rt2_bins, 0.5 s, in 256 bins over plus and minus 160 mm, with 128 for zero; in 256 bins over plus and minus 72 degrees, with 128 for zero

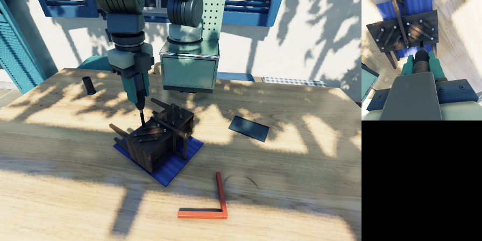R 444 -102 250, 0 0 -100, 87 -49 0, 32. Camera 816 61 502, -74 -9 -66, -14 99 1

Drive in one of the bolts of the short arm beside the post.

0 128 129 144 128 128 128 194
